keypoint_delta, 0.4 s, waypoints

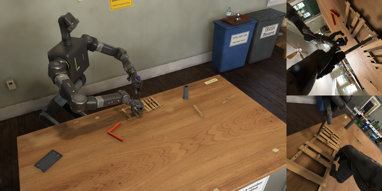R -97 1200 1418, 0 100 0, 85 0 53, 3, tips 17 33 107, 18 61 108, 6 43 74, -10 40 66, -21 39 59. L -38 1067 1546, 87 27 -40, 44 -7 90, 0, tips 65 -96 79, 21 -30 74, 5 -27 63, -11 -25 60, -29 -45 74. Base. Camera 2001, -3 59 80, 100 5 0

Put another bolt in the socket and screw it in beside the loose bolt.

R499500500497500498505499503t500500500i500500500m500500500r500500499l500500499 L500500501499504500498504500t500500501i500500497m500498499r500498498l500500500 B500500500
